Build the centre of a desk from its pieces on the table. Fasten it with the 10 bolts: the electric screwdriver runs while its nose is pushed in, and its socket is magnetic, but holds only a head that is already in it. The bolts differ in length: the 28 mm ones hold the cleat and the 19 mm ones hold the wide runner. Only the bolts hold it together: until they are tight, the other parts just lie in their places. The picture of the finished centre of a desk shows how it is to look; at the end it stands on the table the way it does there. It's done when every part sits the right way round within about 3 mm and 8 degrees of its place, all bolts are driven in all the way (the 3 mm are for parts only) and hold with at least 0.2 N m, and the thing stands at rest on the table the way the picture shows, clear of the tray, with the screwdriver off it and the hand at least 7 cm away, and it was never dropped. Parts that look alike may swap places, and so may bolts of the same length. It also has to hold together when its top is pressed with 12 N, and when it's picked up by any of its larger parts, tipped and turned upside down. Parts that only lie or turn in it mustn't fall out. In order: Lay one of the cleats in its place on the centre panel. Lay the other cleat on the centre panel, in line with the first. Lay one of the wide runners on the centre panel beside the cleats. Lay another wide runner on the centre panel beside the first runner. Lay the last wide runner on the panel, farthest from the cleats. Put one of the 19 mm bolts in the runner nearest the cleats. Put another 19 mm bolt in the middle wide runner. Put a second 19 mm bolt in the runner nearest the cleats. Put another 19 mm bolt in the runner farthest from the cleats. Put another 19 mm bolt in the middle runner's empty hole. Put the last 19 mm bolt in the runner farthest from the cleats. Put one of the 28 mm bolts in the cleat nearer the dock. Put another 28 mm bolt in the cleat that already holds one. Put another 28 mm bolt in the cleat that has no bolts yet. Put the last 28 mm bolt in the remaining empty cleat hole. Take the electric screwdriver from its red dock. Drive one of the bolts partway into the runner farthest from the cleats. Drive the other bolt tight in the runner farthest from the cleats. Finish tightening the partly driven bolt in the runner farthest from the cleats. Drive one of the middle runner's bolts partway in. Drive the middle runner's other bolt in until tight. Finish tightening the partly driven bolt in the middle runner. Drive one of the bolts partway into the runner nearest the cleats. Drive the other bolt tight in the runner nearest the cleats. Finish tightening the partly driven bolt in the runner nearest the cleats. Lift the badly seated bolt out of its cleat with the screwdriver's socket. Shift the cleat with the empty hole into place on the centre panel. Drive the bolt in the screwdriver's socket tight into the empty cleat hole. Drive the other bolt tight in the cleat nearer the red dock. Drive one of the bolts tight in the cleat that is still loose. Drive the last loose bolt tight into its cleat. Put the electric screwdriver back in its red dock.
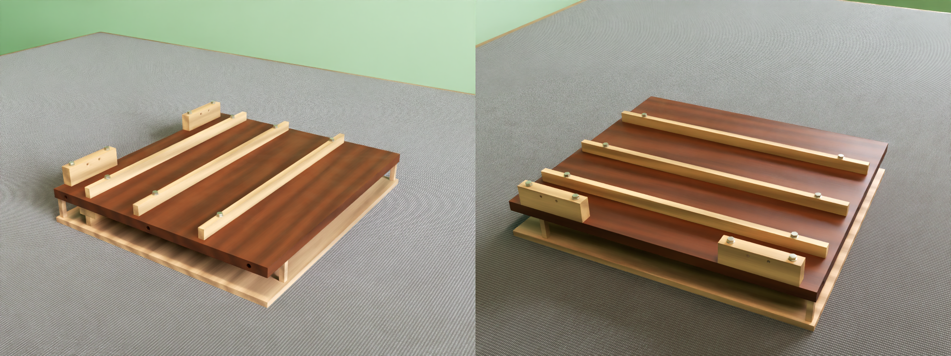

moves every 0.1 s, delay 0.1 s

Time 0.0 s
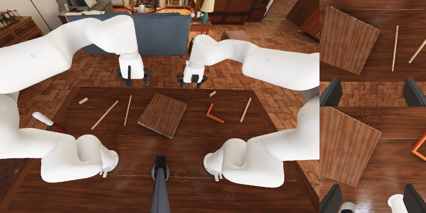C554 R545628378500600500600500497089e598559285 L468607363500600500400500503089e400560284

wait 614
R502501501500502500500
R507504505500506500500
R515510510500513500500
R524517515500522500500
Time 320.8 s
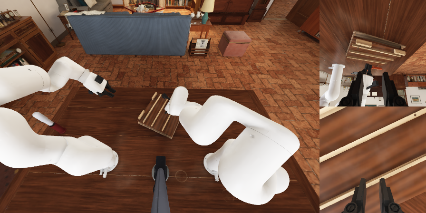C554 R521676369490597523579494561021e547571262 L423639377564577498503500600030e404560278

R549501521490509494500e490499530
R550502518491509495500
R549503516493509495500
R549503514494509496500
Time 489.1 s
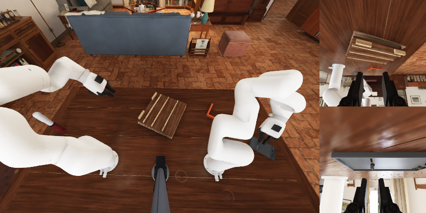C554 R667688314455564438581500441017e606591341 L423639377564577498503500600030e404560278

R494509492
R495509493
R497507495
hold
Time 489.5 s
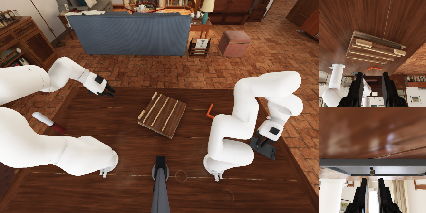C554 R665692311456564438582500442017e605591342 L423639377564577498503500600030e404560278

R499501499
hold
hold
hold
hold
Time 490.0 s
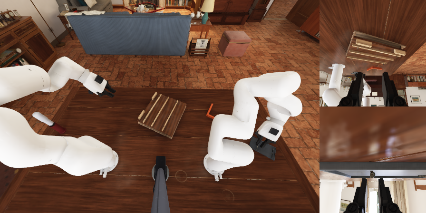C554 R664692311456564438582500442017e605591342 L423639377564577498503500600030e404560278

R500501500
hold
R500502500
hold
R500502500
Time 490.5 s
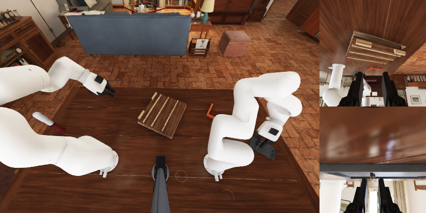C554 R664693311456564438582500442017e605591342 L423639377564577498503500600030e404560278

hold
R499501500
R500501500
R500502500
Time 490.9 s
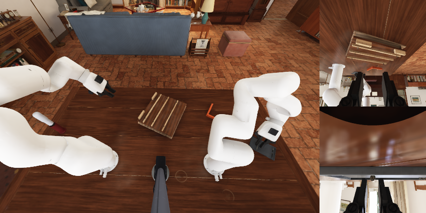C554 R664693311456564438582500442017e605591342 L423639377564577498503500600030e404560278

hold
R499501500
R499501500
R499502500
R499502500500500500492
hold
R500501500
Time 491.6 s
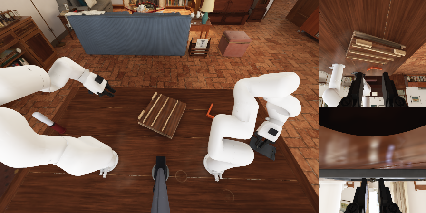C554 R664694311456564437582500442017e605592342 L423639377564577498503500600030e404560278

hold
R500501500500500500496
R500499500
R500500500
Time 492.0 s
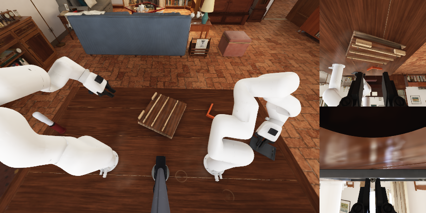C554 R664693311456564437582500442007e605592342 L423639377564577498503500600030e404560278

R500502500
R499503499
hold
hold
R499502500
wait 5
Re494508507
hold
R499501500
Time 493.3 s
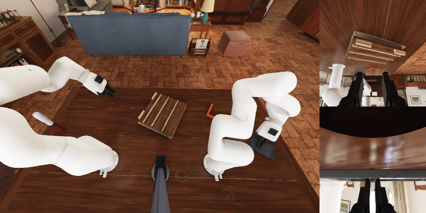C554 R664694311456564437582500442007e604593343 L423639377564577498503500600030e404560278

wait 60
R500500500
R500496500
R498489502502499499500
R495480508505497497500
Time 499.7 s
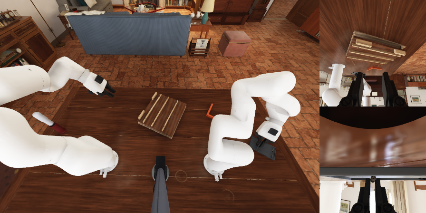C554 R664693311456565438582500442007e603593344 L423639377564577498503500600030e404560278

R491476515509495495500
R484479524515493491500
R478485531520491489500
R472490540523488487500
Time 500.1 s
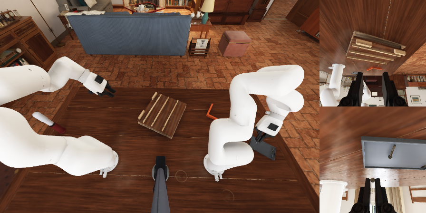C554 R659683319469579447586501450007e592580336 L423639377564577498503500600030e404560278

R467494539523489488500
R465497534521490491500e471472440
R465499527518490493500e459491465
R464497530517489494500
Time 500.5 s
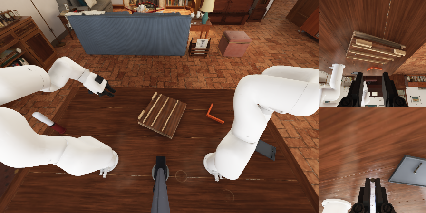C554 R645681335489596473594501465007e578563309 L423639377564577498503500600030e404560278

R464494532517490494500
R460493534516489495500
R457492534513488496500
R457492530509489498500e469510471
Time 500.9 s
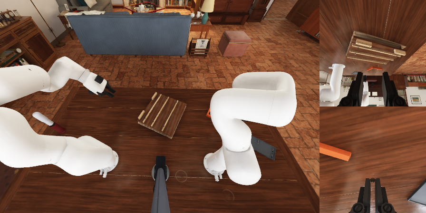C554 R628679348500600495598499480007e555565299 L423639377564577498503500600030e404560278

R455492526506489499500
R454491523503490500500e480510474
R452490523501489500500
R452491522500489500500
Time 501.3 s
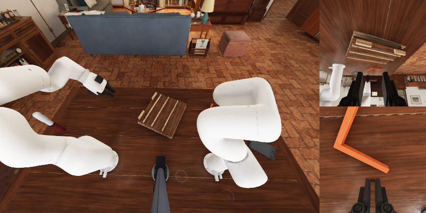C554 R609676359502600502600498495007e543570287 L423639377564577498503500600030e404560278

R447491523500489501500e492506481
R448493519500490501500
R447493517500490501500e496504483
R450495513500490500500
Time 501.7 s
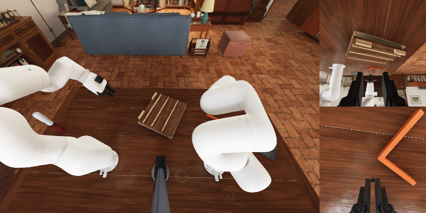C554 R586672367501600503599498511007e539573279 L423639377564577498503500600030e404560278

R449495512500489500500e499503487
R447494510500490501500
R447493507500491501500
R446493505500490500500e500502490
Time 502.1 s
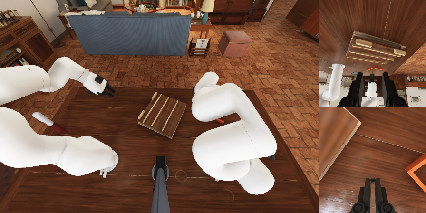C554 R564670372501600503597499526007e538575273 L423639377564577498503500600030e404560278

R448494505500490500500
R446495504501490501500
R446496500502490502500
R447496498504491503500e502501489
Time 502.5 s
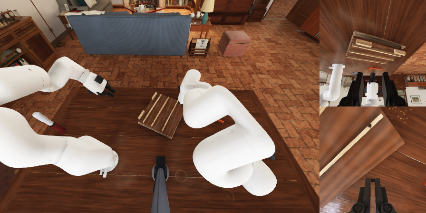C554 R540668373500600504592499540007e537576269 L423639377564577498503500600030e404560278

R447494498505491503500
R450493498507491504500
R448492495508490506500
R447493492509490507500
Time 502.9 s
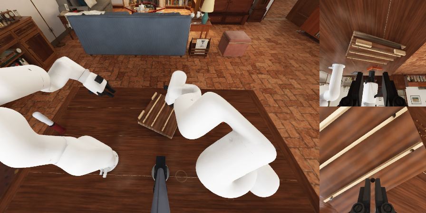C554 R518665372494599512585499552007e537577264 L423639377564577498503500600030e404560278

R448494489510490507500
R450495487510491508500e508501484
R449494486511491509500
R449494483511490510500
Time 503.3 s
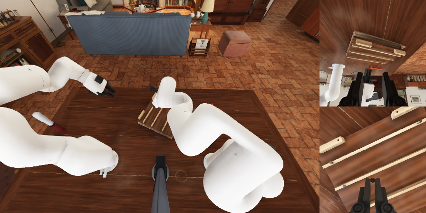C554 R494662367480595524577500564007e540578257 L423639377564577498503500600030e404560278

R452496482511491510500
R455501483510492510500e507496498
R459507485509492509500
R471513492507494507500
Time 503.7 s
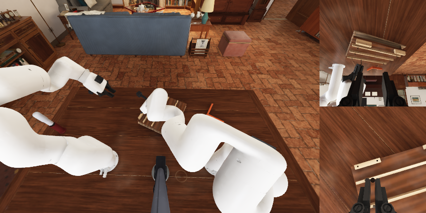C554 R474661360463586534567499574007e543578253 L423639377564577498503500600030e404560278

R480520493505496505500
R489522497503498504500
R494522498502499502500
R499518500
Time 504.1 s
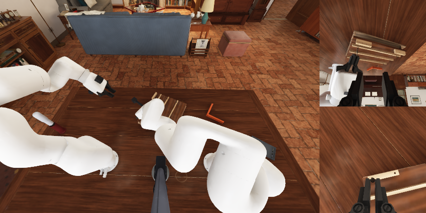C554 R465670357456581537563499578007e539579256 L423639377564577498503500600030e404560278

R499512499
R500505501
hold
hold
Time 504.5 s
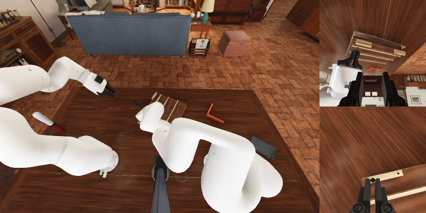C554 R465674357456581538563498577007e536581257 L423639377564577498503500600030e404560278

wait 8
R500502500
R500504500
hold
hold
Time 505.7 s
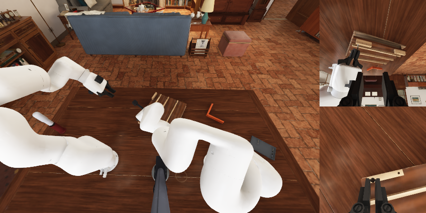C554 R465675357456581538563498578007e536582257 L423639377564577498503500600030e404560278

hold
hold
Re502494508
hold
hold
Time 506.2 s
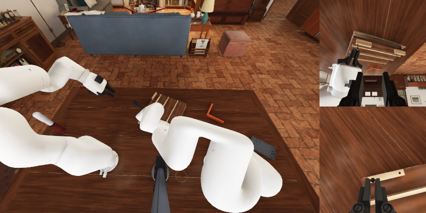C554 R465675357455581538563498577007e536581258 L423639377564577498503500600030e404560278

hold
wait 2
R500501500
R500502500
R500502500
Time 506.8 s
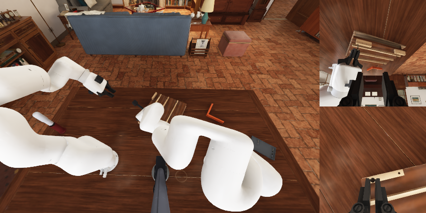C554 R465676357456581538563498577007e536580259 L423639377564577498503500600030e404560278

R500502500
hold
R500502500
hold
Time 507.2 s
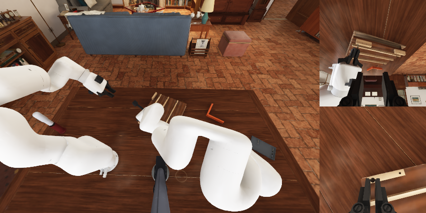C554 R465676357456581538563498578007e536581259 L423639377564577498503500600030e404560278

R500502500
R500502500
R500502500
R500502500
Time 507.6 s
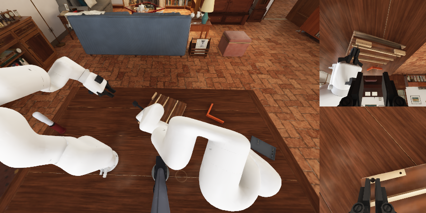C554 R465677357455581538563498578007e535581259 L423639377564577498503500600030e404560278

R500502500
R500502500
R500502500
R500502500
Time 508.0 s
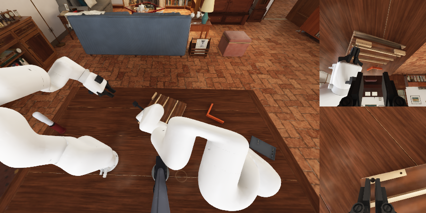C554 R465678357456581538563498577007e535581259 L423639377564577498503500600030e404560278

R500502500
R500502500
hold
R500501500
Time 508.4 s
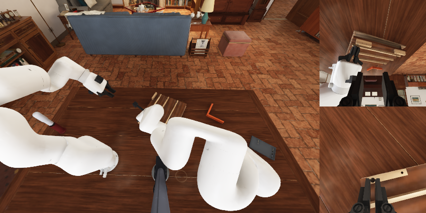C554 R465679357456581538563498578007e534582259 L423639377564577498503500600030e404560278

R500502501
hold
hold
hold
hold
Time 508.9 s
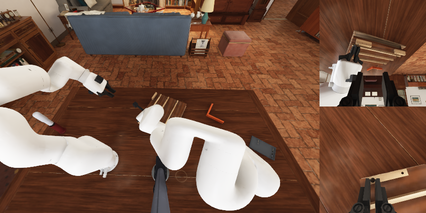C554 R465680357456581538563498578007e534582259 L423639377564577498503500600030e404560278

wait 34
R500500500500500500510
hold
hold
hold
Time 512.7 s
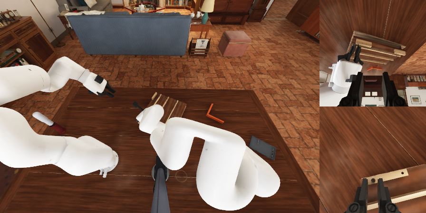C554 R465680357456581538563498577017e534582259 L423639377564577498503500600030e404560278

hold
R500497500
R502493501
R507488505499501499500
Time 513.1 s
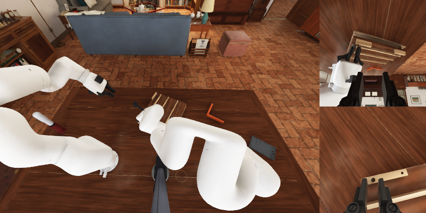C554 R465679357455581538563498578017e534582259 L423639377564577498503500600030e404560278

R513485509497502497503
R523487515495504495500
R533492521493506493500e506493507
R542498526491507492500
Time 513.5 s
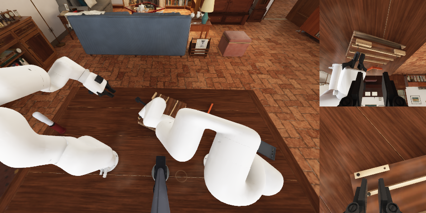C554 R473673362462585535567499575020e538577261 L423639377564577498503500600030e404560278

R544501528491507492494
R548502528491508491500
R546501525491507491500e491503514
R547502523491508492500
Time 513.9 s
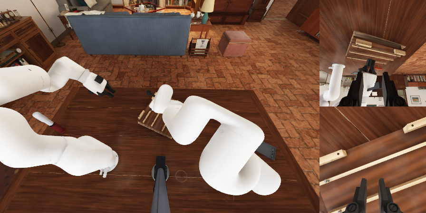C554 R492674374477593527574499567014e538576266 L423639377564577498503500600030e404560278

R549504521491508493500
R549504519491508494500
R550504517491508494500
R550502516492508494500
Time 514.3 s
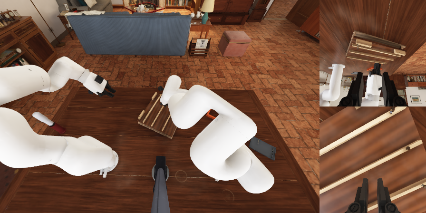C554 R514675383489598516582500557014e535577274 L423639377564577498503500600030e404560278

R549501515493507495500
R549500514494508496500
R549500511494508497500
R548499508496507497500
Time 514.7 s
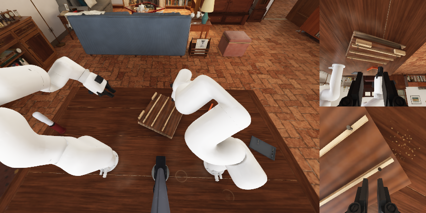C554 R535676389497600507588499547014e533577284 L423639377564577498503500600030e404560278

R550498505498508498500e501500513
R552500502498508499500
R553500503499508500500
R552502500500508500500
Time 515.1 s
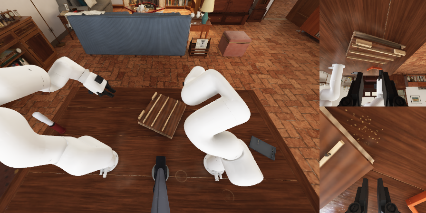C554 R558675391500600503593499537014e535577291 L423639377564577498503500600030e404560278

R553503497501508500500
R555504492500508500500
R553502491500508499500
R552501489500508499500
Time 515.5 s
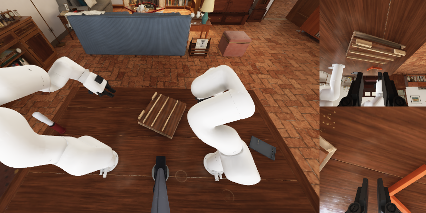C554 R581677389500600503597499525014e538575298 L423639377564577498503500600030e404560278

R550502488500508500500
R551502487500508500500
R550502484500508500500
R548503482501508500500
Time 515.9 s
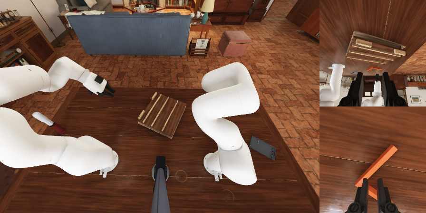C554 R603678383500600502599499514014e543573304 L423639377564577498503500600030e404560278

R549504479500509499500
R546504478500508499500
R546502477500508500500
R544501473500509500500
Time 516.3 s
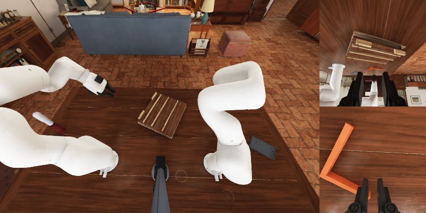C554 R624679374501600503600499501014e549572311 L423639377564577498503500600030e404560278

R543501472499509500500
R543502469497508500500
R542502468495508500500
R541502466492509501500
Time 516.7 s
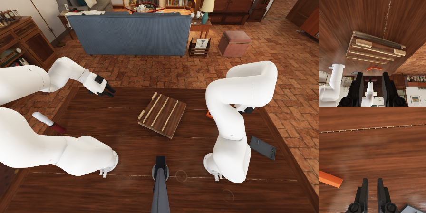C554 R643680361500600500599500488014e558571317 L423639377564577498503500600030e404560278

R540501465489509502500
R538501464487508503500
R536503461485509504500
R534503459483509505500
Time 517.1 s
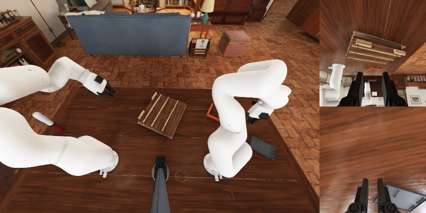C554 R660681346495598483597500475014e568574328 L423639377564577498503500600030e404560278

R531503456482509506500
R529501454481509507500
R526500455480509508500
R524500453479509509500
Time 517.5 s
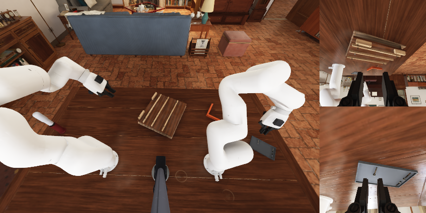C554 R673681327482589458593501462014e584584340 L423639377564577498503500600030e404560278

R522501453479509510500
R518506460482508509500
R515512468485507508500
R509513480490504505500
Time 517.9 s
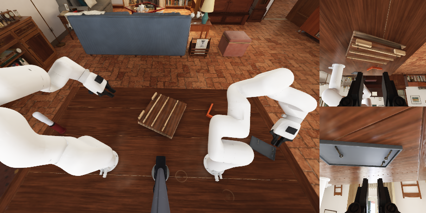C554 R682683308464570439587501450014e603599347 L423639377564577498503500600030e404560278

R505510491495502502500
R503506498
hold
hold
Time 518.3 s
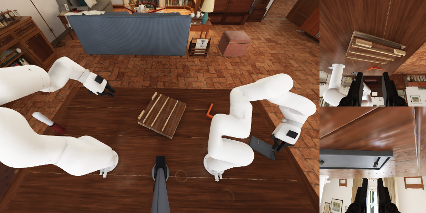C554 R684687304460564435585500447014e611606348 L423639377564577498503500600030e404560278

R500500500
hold
hold
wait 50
R499501498
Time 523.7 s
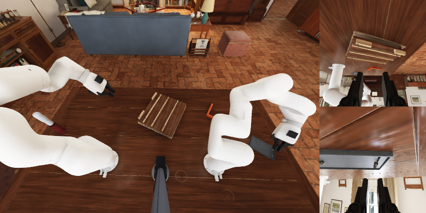C554 R684687304460565435585500448014e611606348 L423639377564577498503500600030e404560278

R498504495
R496508492
R493511490
R493510490
